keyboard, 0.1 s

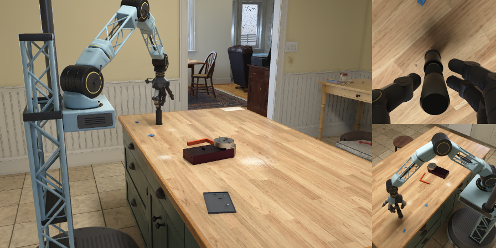R -166 464 2178, -3 100 5, 40 -3 92, 41, tips 0 -33 176, 30 31 178, 0 31 178, -30 124 157. Camera 1362, 0 26 96, 100 0 0

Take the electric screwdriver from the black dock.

> x9 thumb 0 1 0 index 0 -1 0 middle 0 -1 0
